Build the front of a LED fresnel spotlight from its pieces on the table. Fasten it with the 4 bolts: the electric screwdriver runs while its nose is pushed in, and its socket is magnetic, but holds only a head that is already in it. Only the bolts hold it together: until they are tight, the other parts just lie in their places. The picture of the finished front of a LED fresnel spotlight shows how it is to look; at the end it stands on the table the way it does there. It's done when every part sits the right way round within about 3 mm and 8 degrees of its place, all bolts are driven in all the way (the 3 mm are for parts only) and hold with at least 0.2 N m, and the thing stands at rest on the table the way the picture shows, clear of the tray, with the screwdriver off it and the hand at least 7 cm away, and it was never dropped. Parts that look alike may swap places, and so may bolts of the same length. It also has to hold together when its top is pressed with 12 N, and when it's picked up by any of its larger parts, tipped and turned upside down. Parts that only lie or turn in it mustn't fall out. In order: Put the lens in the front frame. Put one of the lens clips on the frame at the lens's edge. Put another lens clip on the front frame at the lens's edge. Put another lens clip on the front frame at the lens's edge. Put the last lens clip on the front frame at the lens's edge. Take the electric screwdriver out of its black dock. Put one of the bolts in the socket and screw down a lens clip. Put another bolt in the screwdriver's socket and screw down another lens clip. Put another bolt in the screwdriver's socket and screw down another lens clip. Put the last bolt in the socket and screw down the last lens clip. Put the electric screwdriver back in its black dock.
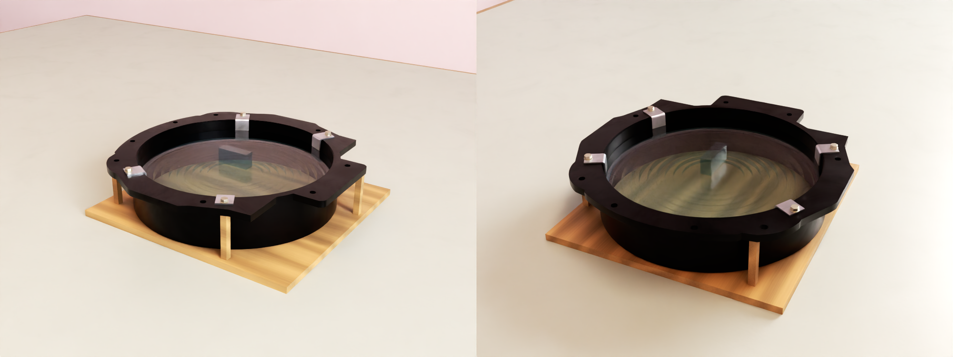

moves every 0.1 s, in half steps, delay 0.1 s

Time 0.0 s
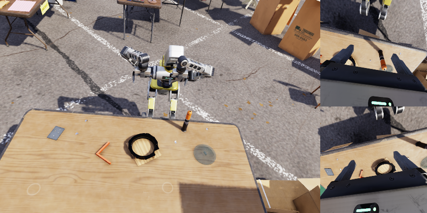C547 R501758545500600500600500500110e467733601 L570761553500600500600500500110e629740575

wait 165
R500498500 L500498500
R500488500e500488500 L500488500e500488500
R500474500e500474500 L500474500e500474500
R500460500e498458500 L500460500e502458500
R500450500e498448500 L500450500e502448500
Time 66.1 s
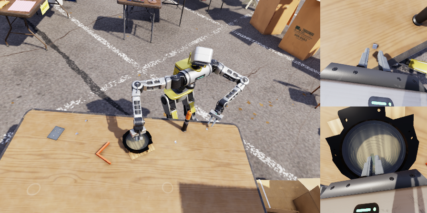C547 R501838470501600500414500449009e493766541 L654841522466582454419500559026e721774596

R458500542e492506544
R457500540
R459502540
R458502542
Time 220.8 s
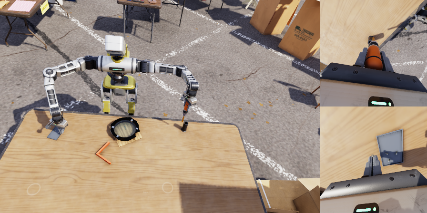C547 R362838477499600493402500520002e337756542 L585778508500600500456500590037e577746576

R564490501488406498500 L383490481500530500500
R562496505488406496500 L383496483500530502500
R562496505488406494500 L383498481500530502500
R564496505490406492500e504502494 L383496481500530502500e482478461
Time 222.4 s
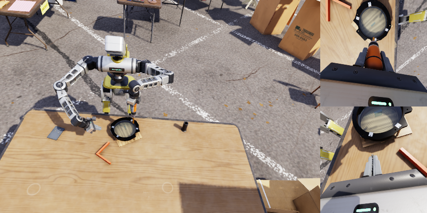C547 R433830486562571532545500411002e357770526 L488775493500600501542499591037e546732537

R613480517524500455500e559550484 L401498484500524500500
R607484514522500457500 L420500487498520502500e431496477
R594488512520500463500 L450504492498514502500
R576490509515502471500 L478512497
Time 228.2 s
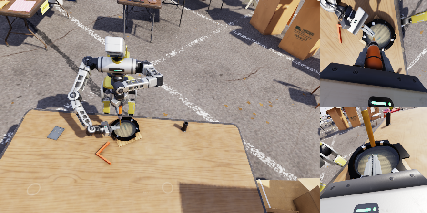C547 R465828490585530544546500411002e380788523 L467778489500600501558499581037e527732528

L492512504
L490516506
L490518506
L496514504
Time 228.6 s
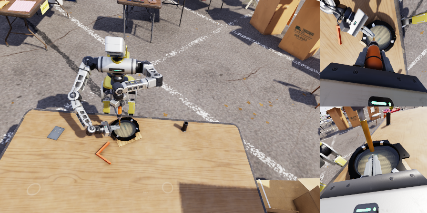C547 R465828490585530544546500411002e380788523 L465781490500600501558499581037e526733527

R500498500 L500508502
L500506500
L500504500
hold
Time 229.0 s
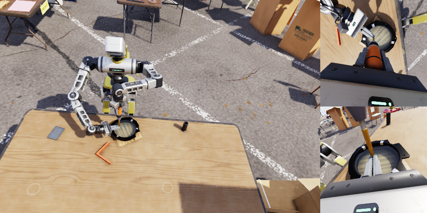C547 R465828490585531544546500411002e380788523 L465783490500600501558499581037e526735527

hold
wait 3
R500498500502500498500
hold
hold
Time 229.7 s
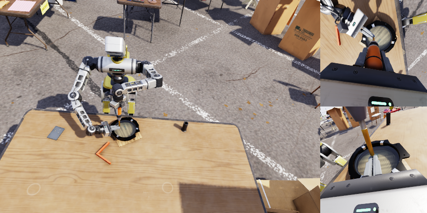C547 R465828490585530544546500411002e380789523 L465783490500600501558499581037e527735527

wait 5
L498498500
L498496500
hold
hold
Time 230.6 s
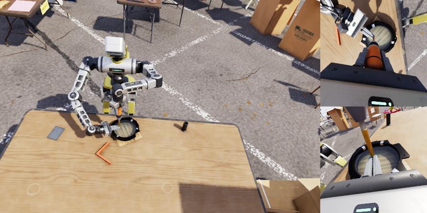C547 R465827490585530544546500411002e380789523 L465783490500600501558499581037e526735527

L500498500
L500500500
hold
L500498500500502500500
L500498500500516500500
L500498502500528500500
L500498502500534500500
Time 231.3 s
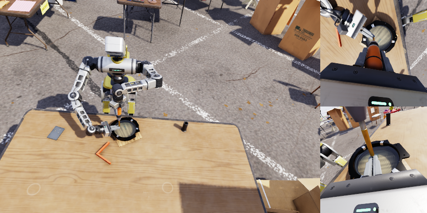C547 R465828490585530544546500411002e380789523 L465783490500600501564499577037e526735526

L500498502500536500500
L500498500500536500500
L500498500500536500500
L500498500500536500500
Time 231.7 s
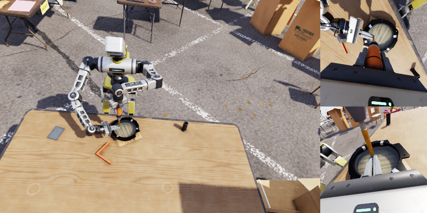C547 R465828490585530544546500411002e380789523 L465783490500600501580499560037e526736526

L500498500500536500500
L500498500500534500500e500498500
L500498502500534500500
L500498502500534500500
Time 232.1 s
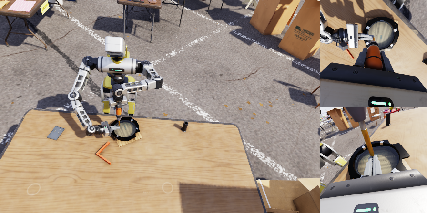C547 R465828490585530544546500411002e380789523 L465783490500600501594499534037e526737526

L500498500500536500500
L500498500500536500500
L500498500500534500500
L500498500500534500500
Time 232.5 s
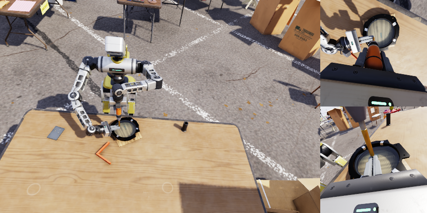C547 R465828490585530544546500411002e380788523 L465783490501600501600499508037e526738526

L502498500500528500500
L500496500500504500500
L500496500500480500500
L500496500500468500500
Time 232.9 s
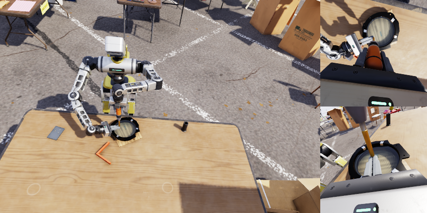C547 R465827490585529544546500411001e380788523 L465784490500600501600500498037e527738525

L500498502498470500500
L500498502498482500500
L500500500
hold
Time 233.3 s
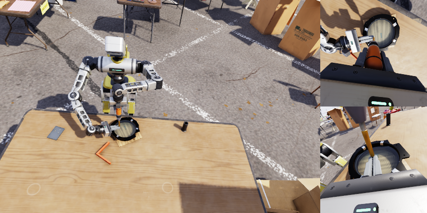C547 R465828490585530544546500411002e380789523 L465784491500600500599500515037e527738526

L500498500
L500494500
L500492500
L500492500
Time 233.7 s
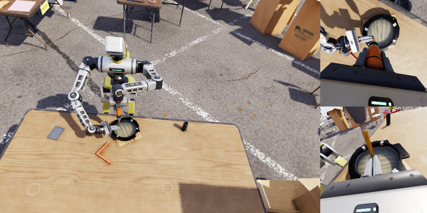C547 R465827490585529544546500411002e380789523 L465784490500600501599500515037e527738526

hold
hold
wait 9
R500504502500500502514
R500504502500500502507
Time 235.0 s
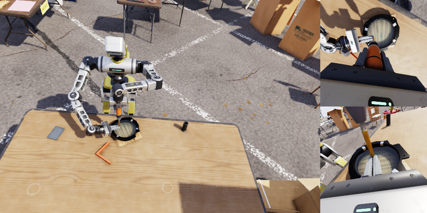C547 R465827490585529544546500411002e380788523 L465783490500600500599500515037e527738526

hold
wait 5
R498498498 L500494500
R492496496 L500484500
R486494493498500500503 L500472502
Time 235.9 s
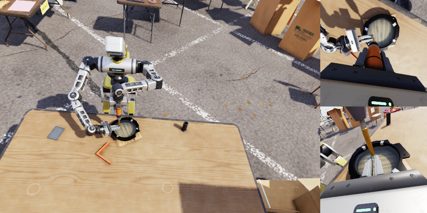C547 R465828490585530544546501411007e380788523 L465783490500600500599500515037e527738526

R480494489 L500470502
R478492489 L498476500
R480494491 L500486500
R488496494 L500494500
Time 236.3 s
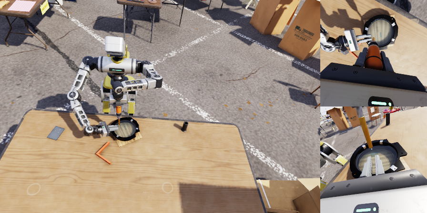C547 R461826488585530544546500411010e379787523 L465778490500600500599500514037e526735526

R494498498
R500498500
hold
hold
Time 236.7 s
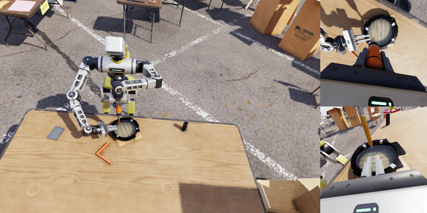C547 R460826487585530544546500411010e378787523 L465778490500600500599500515037e526735526

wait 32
R496498498 L498498500
R486494493 L492504502
R471490487 L480514503
R445488482498498504500 L464528507e474504491
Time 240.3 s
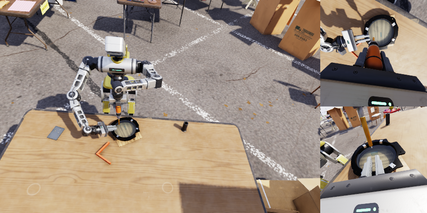C547 R459826487585530544546500411010e378787523 L464778490500600500599500515037e525735526

R419490481496496512500 L452536506
R398500488489494522500 L450536506
R388510497483490529500 L458530506
R384514503481488533500 L470520505
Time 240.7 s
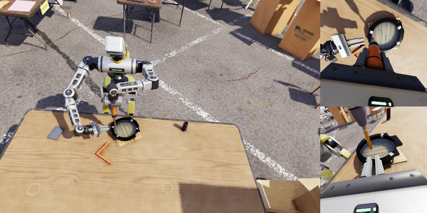C547 R446824484582536544548500412010e372782523 L456785491501600500599499514037e519738524

R382512503481488533500 L484510503
R382512501479490533500e443456518 L494502500
R382514499479490533500 L498498500502500500500
R382514499479488533500
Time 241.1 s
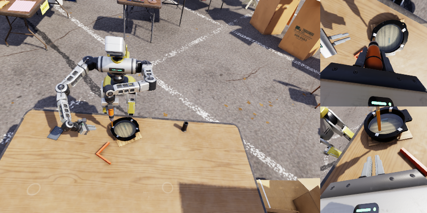C547 R418827484565563542555500416010e359774526 L451789492500600500599500515037e516739523

R382514499477488533500 L500498502500500500500
R382510499477490531500
R380510499477490531500
R380512499475488531500
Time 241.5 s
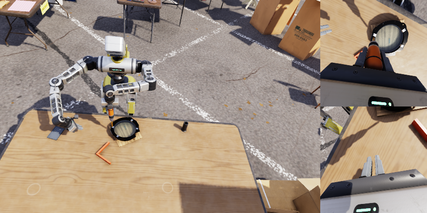C547 R393829484545583534561500421010e348767532 L451789492500600501599500515037e516739523

R380512499475488531500e456474538
R380508497475490529500
R380506497475490529500
R382506497475490527500
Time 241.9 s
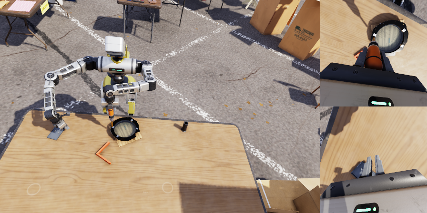C547 R367832483522595520567500426010e339762540 L451789492500600501599500515037e516739523

R390508495475490525500 L500498500
R408512496479492521500
R436516497483494515500
R468520501
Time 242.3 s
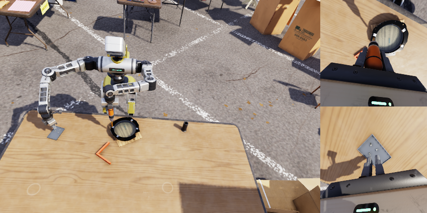C547 R344834482504600504572500431010e332761549 L451789492500600501599500515037e516739523

R490518502498500504500
R500512500
hold
hold
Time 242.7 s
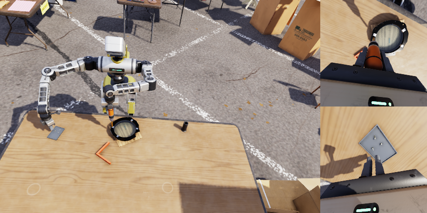C547 R340837482500600500573500432010e331762551 L451789492500600501599500515037e516739523

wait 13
L500500508
L497504516
L495508518
L497508514
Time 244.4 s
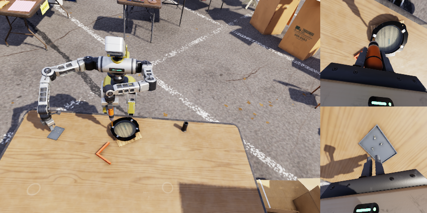C547 R340837482500600500573500432010e331762551 L451789493500600501599499515037e516739523

L498508508
L500510504
L500510502
L500508500
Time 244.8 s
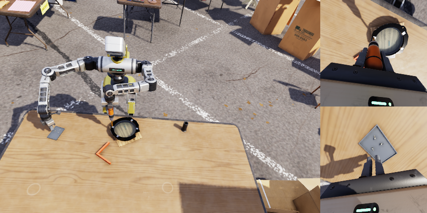C547 R340837482500600500573500432010e331762551 L450792496500600501599500515037e517741523

hold
hold
hold
hold
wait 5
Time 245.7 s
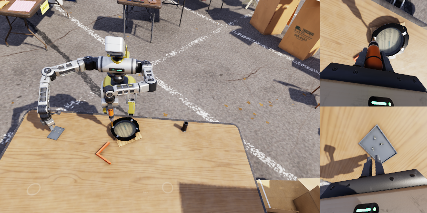C547 R340837482500600500573500432010e331762551 L450794496500600501599499515037e517741522

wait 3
L500498500
L500500500
hold
L500500502
hold
hold
